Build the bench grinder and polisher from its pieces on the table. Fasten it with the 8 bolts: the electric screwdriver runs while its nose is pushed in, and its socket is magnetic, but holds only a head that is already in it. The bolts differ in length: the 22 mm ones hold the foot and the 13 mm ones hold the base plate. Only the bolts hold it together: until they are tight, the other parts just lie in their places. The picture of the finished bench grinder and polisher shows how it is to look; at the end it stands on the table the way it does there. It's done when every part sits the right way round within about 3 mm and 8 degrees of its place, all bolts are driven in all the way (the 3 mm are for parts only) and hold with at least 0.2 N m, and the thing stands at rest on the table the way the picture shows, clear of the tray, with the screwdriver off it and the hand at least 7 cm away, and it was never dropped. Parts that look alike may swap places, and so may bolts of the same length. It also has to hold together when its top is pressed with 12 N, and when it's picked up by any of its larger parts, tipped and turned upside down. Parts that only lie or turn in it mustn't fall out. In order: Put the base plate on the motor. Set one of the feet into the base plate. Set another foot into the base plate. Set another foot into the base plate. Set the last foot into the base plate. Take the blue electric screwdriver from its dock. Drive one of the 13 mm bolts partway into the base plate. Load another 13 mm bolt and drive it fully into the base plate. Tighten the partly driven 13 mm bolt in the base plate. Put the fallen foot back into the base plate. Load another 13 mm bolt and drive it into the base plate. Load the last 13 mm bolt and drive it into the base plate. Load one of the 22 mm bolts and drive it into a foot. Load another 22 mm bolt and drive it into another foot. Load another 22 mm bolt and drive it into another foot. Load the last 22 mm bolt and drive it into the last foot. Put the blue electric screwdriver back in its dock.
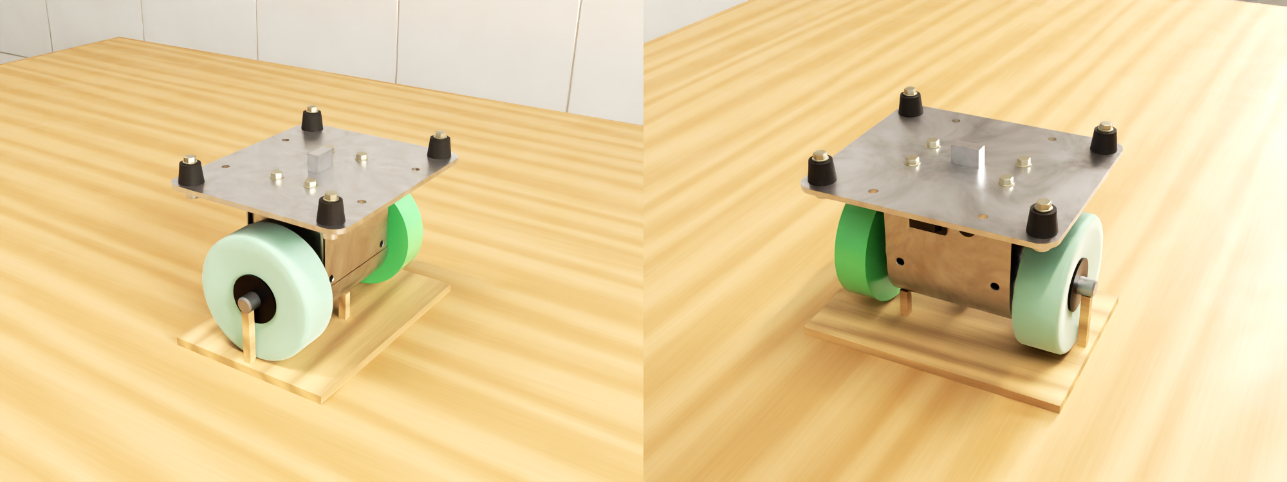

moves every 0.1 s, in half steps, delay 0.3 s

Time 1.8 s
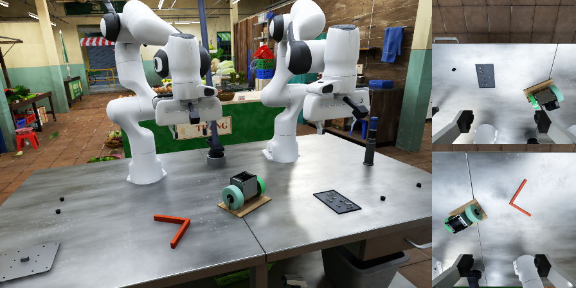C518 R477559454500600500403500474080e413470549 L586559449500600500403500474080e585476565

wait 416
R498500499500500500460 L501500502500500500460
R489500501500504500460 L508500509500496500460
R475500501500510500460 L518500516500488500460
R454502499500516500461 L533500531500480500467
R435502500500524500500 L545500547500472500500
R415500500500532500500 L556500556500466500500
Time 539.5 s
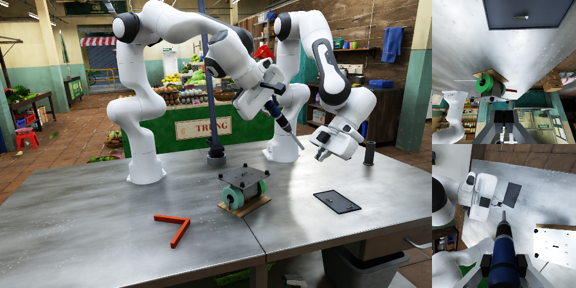C518 R546546474561578516437560451031e427473536 L586594483436575483525500403003e590473573

L500498500
hold
hold
R500498500
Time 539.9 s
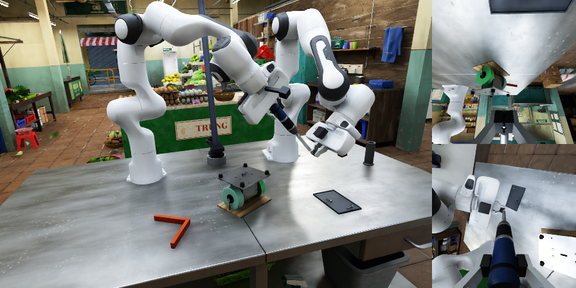C518 R549548474563576515438561451031e429474535 L583590483434573483526500403003e588473575

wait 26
L496498499
L494496498
L494494498
L494494498
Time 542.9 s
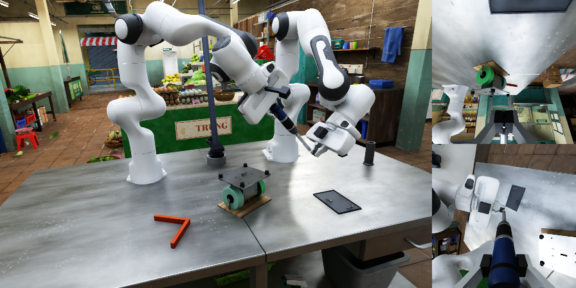C518 R549548474563576515438561451031e429474535 L584590483434573483526500403003e589473575

hold
L496496499
L498496499
L498496499
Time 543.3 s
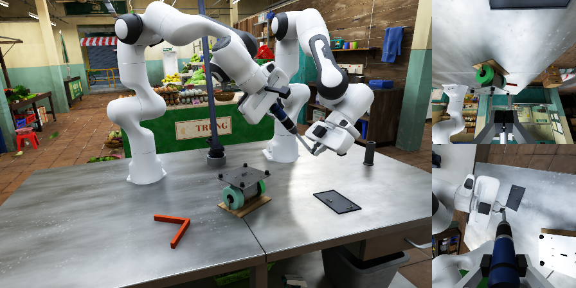C518 R549548474563576515438561451031e429474535 L582589483434573483526500403003e588472576

L498498499
L498498499
hold
hold
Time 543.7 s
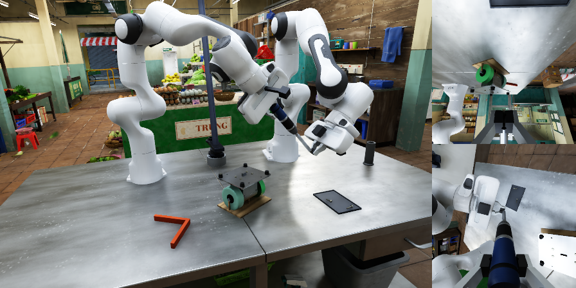C518 R549548474563576515438561451031e429474535 L582588483434573483526500403003e588472576

R500498500 L500500500
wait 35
L500500500500500500514
L500500500500500500508
hold
hold
R498496499 L502498501
R492490498 L508492502
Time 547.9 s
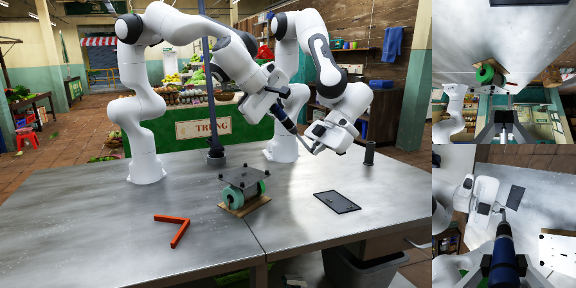C518 R549548474563576515438561451031e429474535 L582588483434573483526500403007e588472576

R483484495499500502500 L516486503499502498500
R470478489497500510500 L527480506495506494500
R457476483495500517500 L534484506491514489500
R450482479493500525500 L527502502488520484500
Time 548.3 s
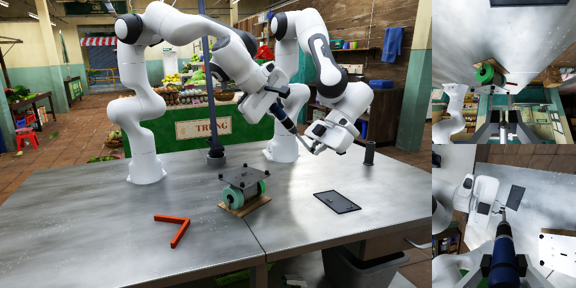C518 R549547474563576516438561451031e429473535 L582587483434573483526500403011e588472577

R449492476493500531500 L515520498485524479500
R449498476492498533500 L507528496486526477500
R447496476492498533500 L507528496486526477500
R447496476490500533500 L507530496488526478500
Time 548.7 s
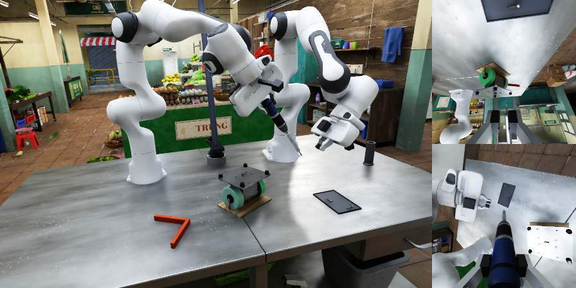C518 R540543471553584512431551449031e425472538 L588585484438577484516492402011e587472579

R447496476490500535500 L507530496488528478500
R449494476492500535500 L507528496487528480500
R450498477492500533500 L507528496489528480500
R458514479492500527500 L507530496492528479500
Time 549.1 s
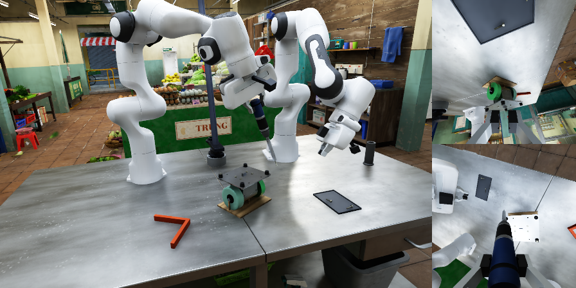C518 R529542466530595507421529446031e424472539 L590591483448585487494481402011e588472576

R467528484496500522500 L507530496492528479500
R483528493499500512500 L507530496492528479500
R496518499 L507528496492530479500
R500508500 L507528498494530479500
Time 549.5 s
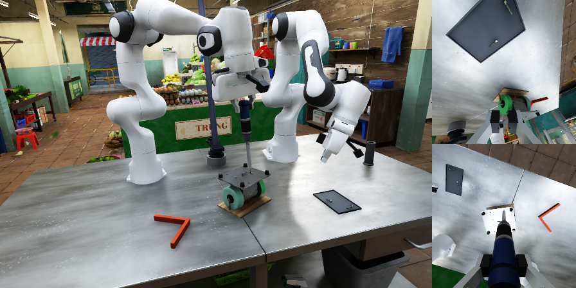C518 R519543461507600500416506445031e424472538 L592597482459591490470476408011e588474572

L509528498495530482500
L507528496497532482500
L507528496497532480500
L507530496497532480500
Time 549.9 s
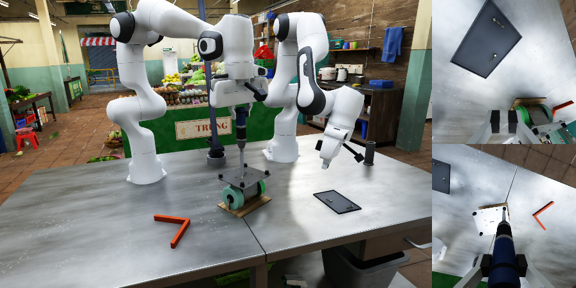C518 R517548460501600499416501445031e425472536 L594603481471596492446478419011e589475567

L509530497497530480500
L509530497499530483500
L507532496501532484500
L509544497501532482500
